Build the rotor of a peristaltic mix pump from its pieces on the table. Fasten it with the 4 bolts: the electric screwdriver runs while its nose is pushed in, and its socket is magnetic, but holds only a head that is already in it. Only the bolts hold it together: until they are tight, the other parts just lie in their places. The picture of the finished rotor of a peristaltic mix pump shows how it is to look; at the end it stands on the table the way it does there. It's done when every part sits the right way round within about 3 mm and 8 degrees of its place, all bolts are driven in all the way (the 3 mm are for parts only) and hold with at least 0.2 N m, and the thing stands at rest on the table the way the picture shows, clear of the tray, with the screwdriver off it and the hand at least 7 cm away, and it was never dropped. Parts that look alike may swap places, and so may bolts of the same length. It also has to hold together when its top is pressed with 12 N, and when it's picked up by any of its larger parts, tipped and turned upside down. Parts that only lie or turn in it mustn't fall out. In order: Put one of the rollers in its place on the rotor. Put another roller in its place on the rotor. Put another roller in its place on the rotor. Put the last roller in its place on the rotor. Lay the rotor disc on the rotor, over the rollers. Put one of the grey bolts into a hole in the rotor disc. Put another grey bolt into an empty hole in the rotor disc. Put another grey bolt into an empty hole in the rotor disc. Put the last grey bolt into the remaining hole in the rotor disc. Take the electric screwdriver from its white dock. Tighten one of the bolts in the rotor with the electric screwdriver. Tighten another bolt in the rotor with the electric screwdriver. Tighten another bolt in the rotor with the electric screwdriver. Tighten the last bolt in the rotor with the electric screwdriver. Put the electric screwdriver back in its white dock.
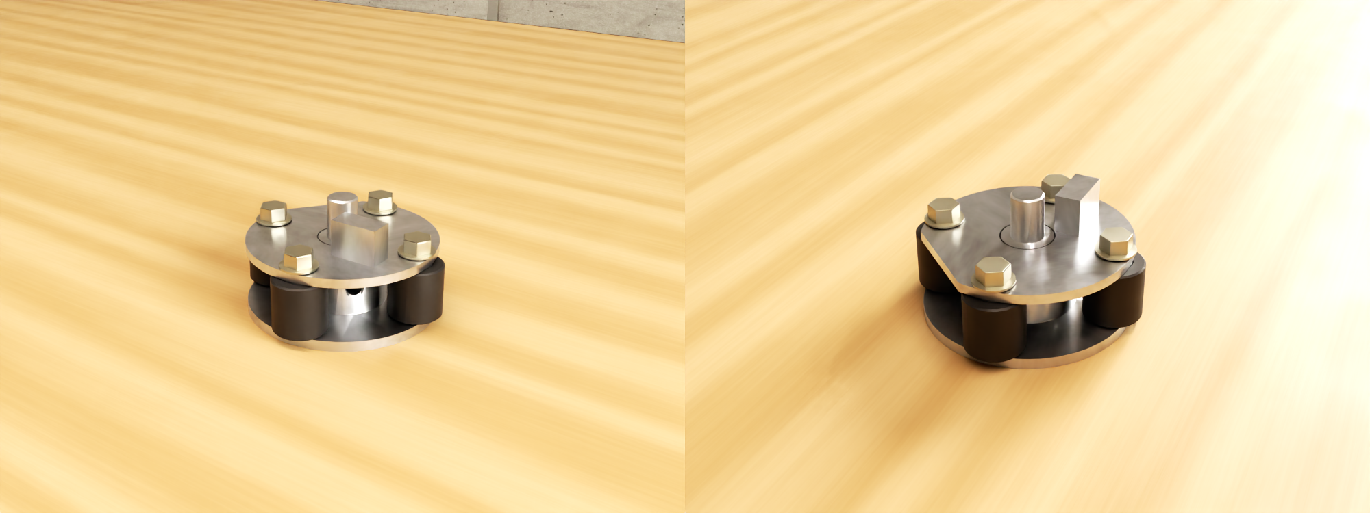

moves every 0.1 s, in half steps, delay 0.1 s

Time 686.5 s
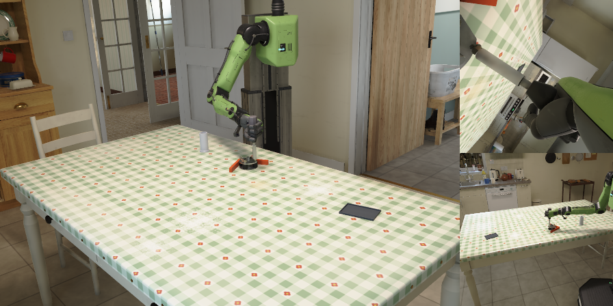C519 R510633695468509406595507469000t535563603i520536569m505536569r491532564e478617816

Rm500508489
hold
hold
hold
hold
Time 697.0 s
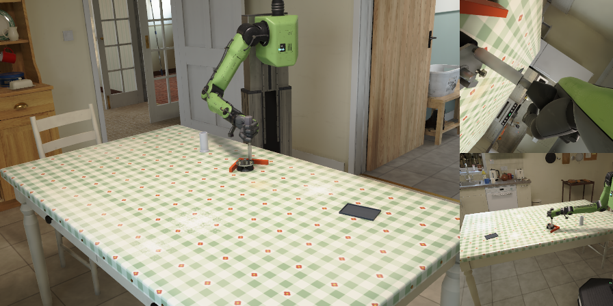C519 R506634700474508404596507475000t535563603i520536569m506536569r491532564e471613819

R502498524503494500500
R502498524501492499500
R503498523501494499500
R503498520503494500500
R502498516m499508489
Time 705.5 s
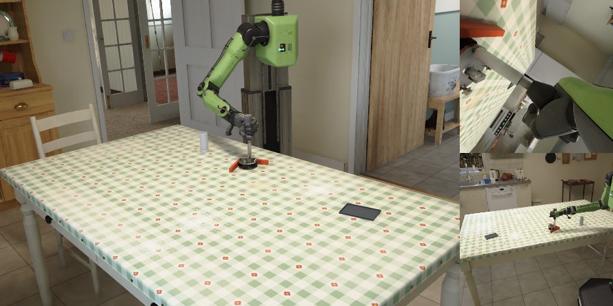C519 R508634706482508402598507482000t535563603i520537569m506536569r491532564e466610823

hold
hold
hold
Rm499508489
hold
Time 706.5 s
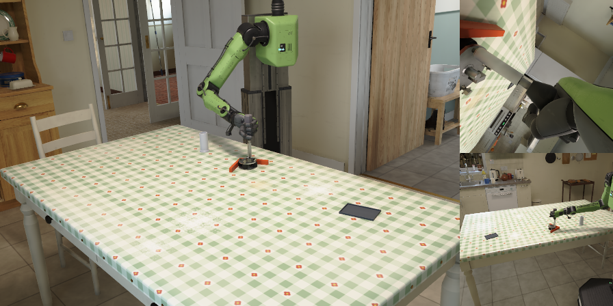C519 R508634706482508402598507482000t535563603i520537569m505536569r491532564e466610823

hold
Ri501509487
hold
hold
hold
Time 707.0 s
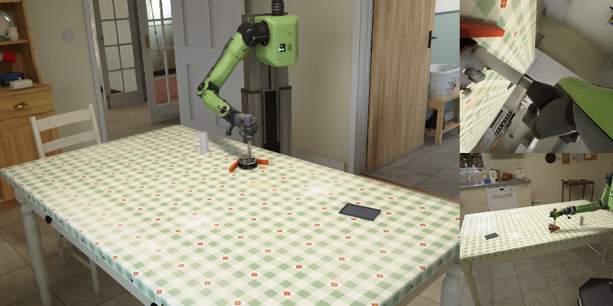C519 R508634706482508402598507482000t535563603i520536569m505536569r491532564e466610823

Rm501508489
hold
hold
hold
hold
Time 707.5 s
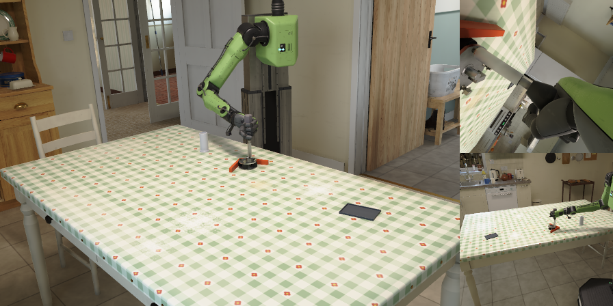C519 R508634706482508402598507482000t535563603i520536569m506536569r491532564e466610823

Rm500508489
hold
hold
hold
hold
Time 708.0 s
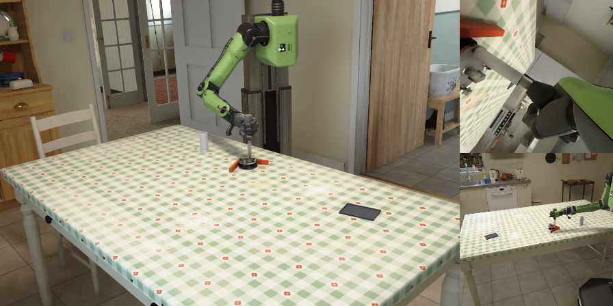C519 R508634706482508402598507482000t535563603i520536569m506536569r491532564e466610823

Ri502510487
hold
hold
R497500503
R494506500503502500500
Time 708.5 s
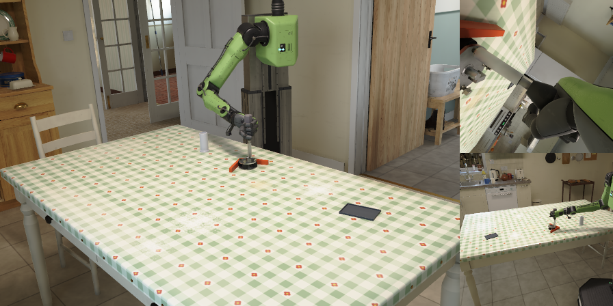C519 R508634706482508402598507482000t535563603i520536569m506536569r491532564e466610823

R493510499
R493516499503502500500m499508489
R494516497r499509489
R494514497501502501500
hold
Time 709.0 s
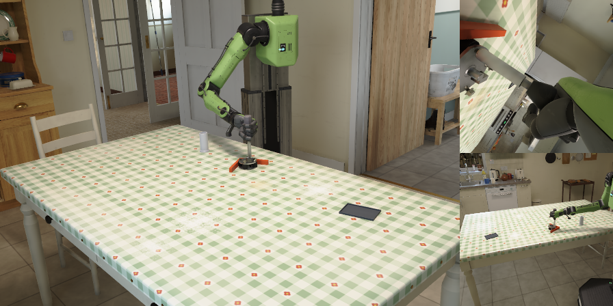C519 R507635706480509402598506481000t535563603i520536569m505536569r491532564e466610823

R496512499
R496512499
Rm500508490
R496512499i501510488
hold
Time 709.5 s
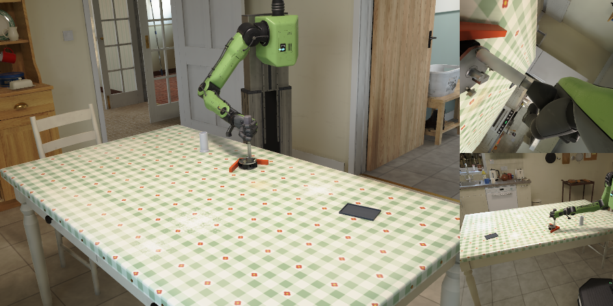C519 R507635706480509402598506480000t535563603i520536569m505536569r491532564e467611823

R496512499m501508489
hold
hold
R496512499
hold
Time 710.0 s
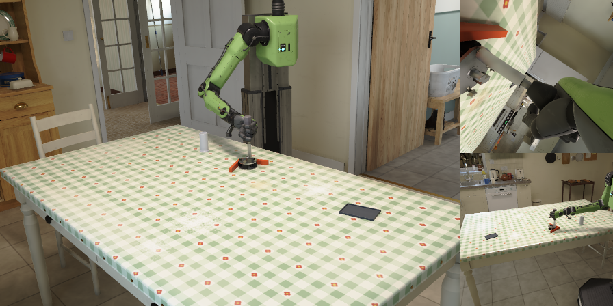C519 R507636706480509403598506480000t535563603i520537569m506536569r491532564e467611823

hold
Rr500508488
R496512499
Ri501509487
Rm500508489
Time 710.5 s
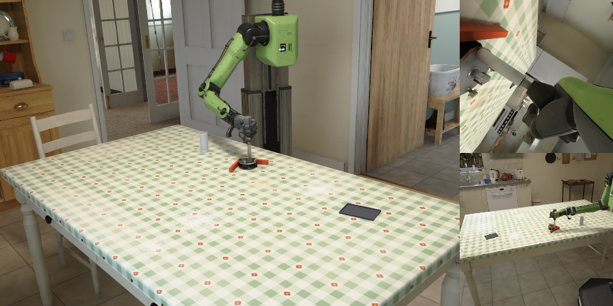C519 R507636706480509403598506480000t535563603i520537569m506536569r491532564e467611823

hold
R497512500
hold
hold
R496512499
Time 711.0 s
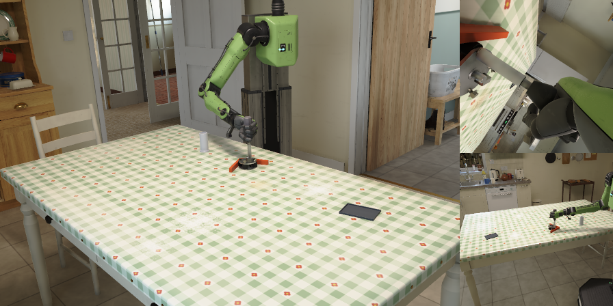C519 R507636706480509402598506481000t535563603i520537570m505536569r491532564e467611823

R493516502503502503500
Ri502509487
hold
hold
Rr499509488
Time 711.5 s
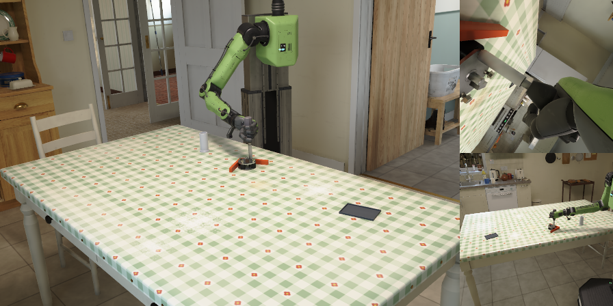C519 R507636705479508403598506480000t535563602i520537570m506536569r491532564e468612822

hold
hold
Ri501509486
hold
hold
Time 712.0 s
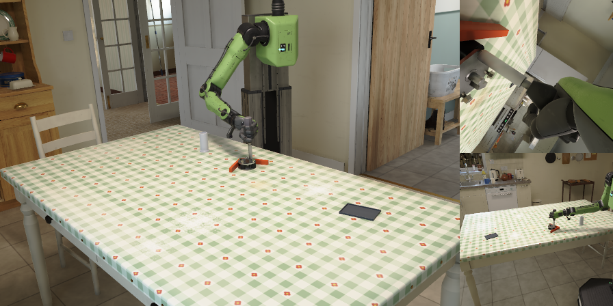C519 R507636705479509403598506480000t535563602i520537570m506536569r491532564e468612822

hold
hold
hold
hold
hold
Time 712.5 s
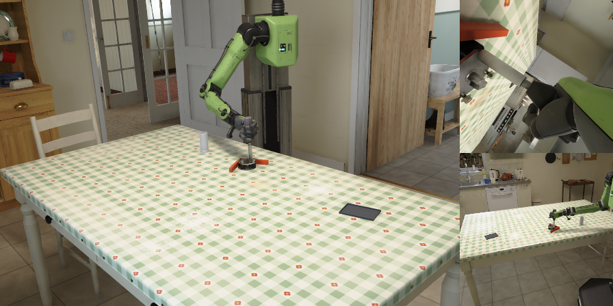C519 R507636705479509403598506480000t535563602i520537570m506536569r491532564e468612822

Rm500507488
hold
hold
hold
hold
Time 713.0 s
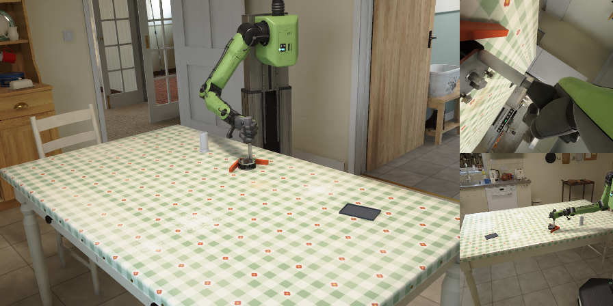C519 R507636705479509403598506480000t535563602i520537569m505535569r491532564e468612822

hold
hold
Rm500508489
hold
hold
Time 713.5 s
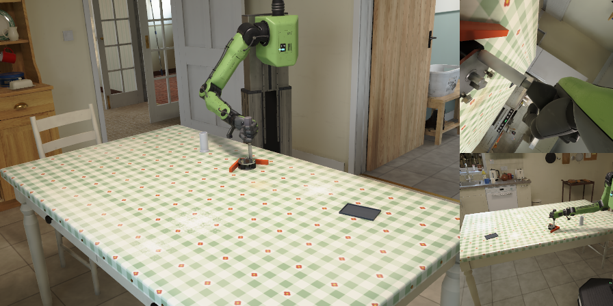C519 R507636705479509403598505480000t535563602i520537569m505536569r491532564e468612822

hold
hold
hold
hold
hold
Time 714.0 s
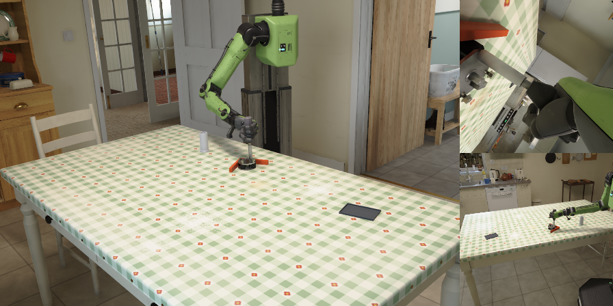C519 R507636705479509403598505480000t535563602i520537569m505536569r491532564e468612822

hold
hold
Ri502509486
hold
hold
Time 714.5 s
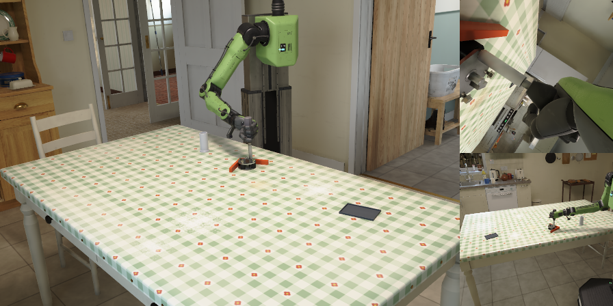C519 R507636705479509403598505480000t535563603i520537569m505536569r491532564e468612822

hold
hold
hold
hold
hold
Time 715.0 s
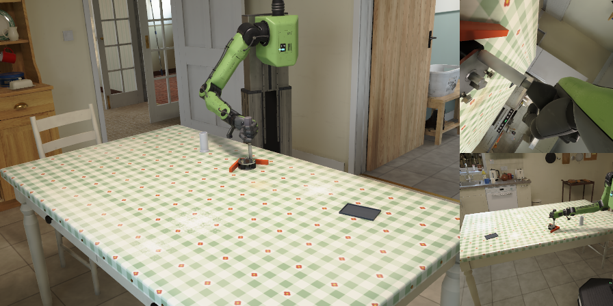C519 R507636705479509403598506480000t535563603i520537569m505536569r491532564e468612822

Ri501509486
Rm500508490
hold
hold
hold
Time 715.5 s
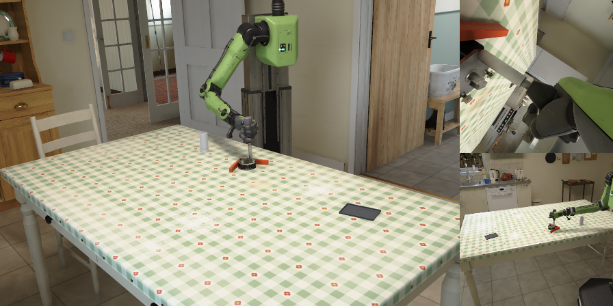C519 R507636705479509403598505480000t535563603i520537569m505536569r491532564e468612822

hold
hold
hold
hold
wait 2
Rr500509489
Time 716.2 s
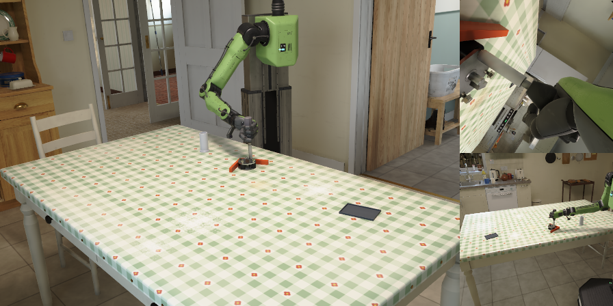C519 R507636705479509403598505480000t535563603i520537569m505536569r491532564e468612822

hold
hold
hold
hold
hold
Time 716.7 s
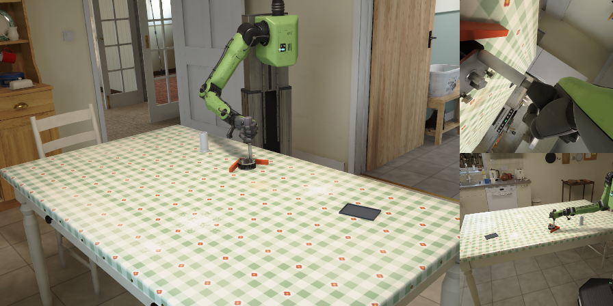C519 R507636705479509403598506480000t535563603i520537569m505536569r491532564e468612822

Rm501508489
R493510504
R497504503
R500500500
R503496497502502504500e506500500
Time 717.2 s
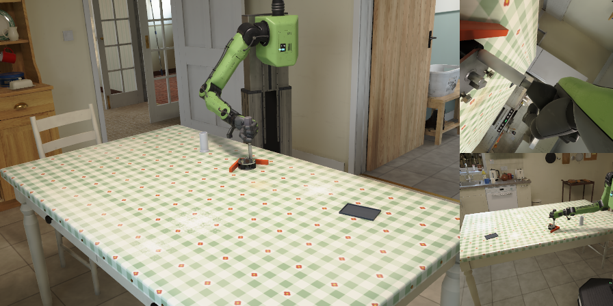C519 R507636705479509403598506479000t535563603i520537569m506536569r491532564e468612822

R501494493501504501500m500508489
R497496486501504501500
R494498483499504501500r499509488
R494496494499500501500
R497498511500496500500
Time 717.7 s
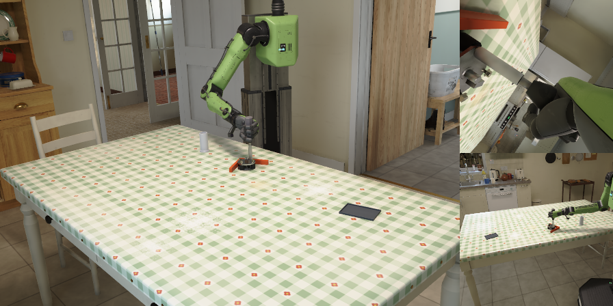C519 R507635702475508403597507476000t535563603i520536569m506536569r491532564e470613821

R501498523503494500500
R503498525503494500500
R505496524501494501500
R503496520500494500500m499508489
R500498511501496499500
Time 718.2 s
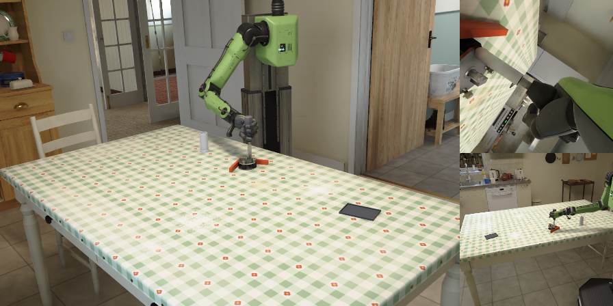C519 R508635706480508402598508481000t535563603i520536569m506536569r491532564e467611823

hold
hold
hold
Rm500508489
hold
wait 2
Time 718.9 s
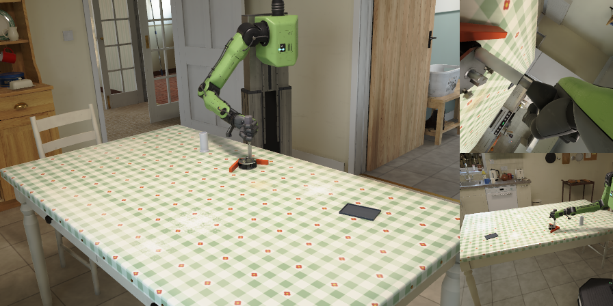C519 R508635706482507402598507482000t535563603i520536569m505536569r491532564e467611823

hold
Rr499508488
hold
hold
Rm501508489
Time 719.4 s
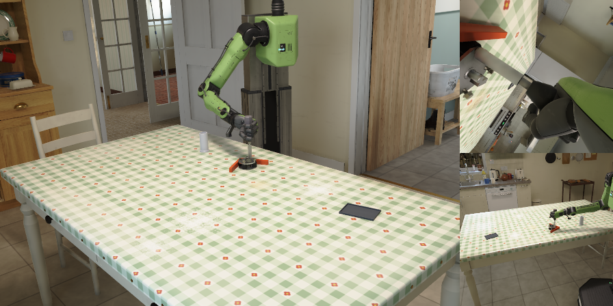C519 R508635706482507402598507482000t535563603i520536569m505536569r491532564e467611823

hold
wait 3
Rm500508489
hold
Rr499509489
hold
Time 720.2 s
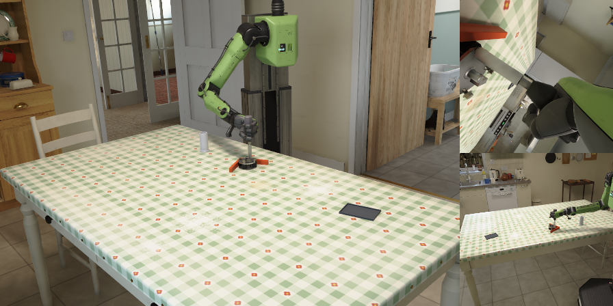C519 R508635706482507402598507482000t535563603i520536569m506536569r491532564e467611823

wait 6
Ri502509487
Rm499508489
hold
hold
hold
Rm500508489
Ri501509487
hold
Rr500509489
hold
hold
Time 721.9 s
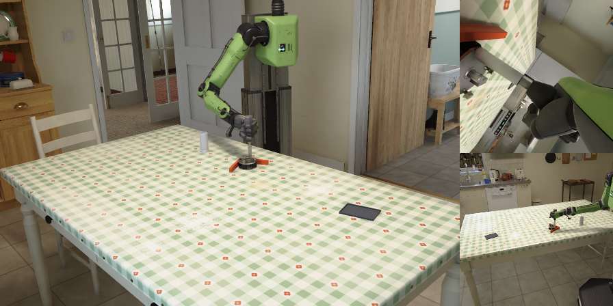C519 R508635706482507402598507482000t535563603i520536569m506536569r491532564e467611823

hold
hold
hold
Rm501508489
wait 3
Rm500508489
Rr499509489
R499498504
R496504502503502500500
R493508499i501510487
R492514500503502500500
R493516499501502501500
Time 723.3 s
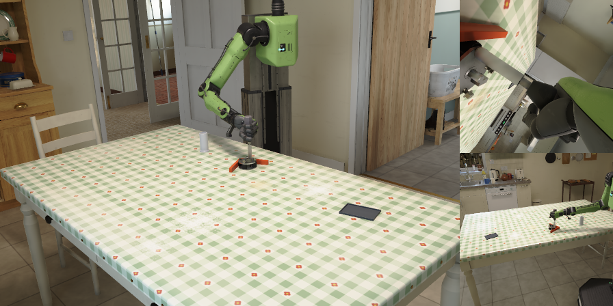C519 R507635706481508402598507481000t535563603i520536569m506536569r491532564e467611823

hold
Rr499508488
Rm500507489
hold
hold
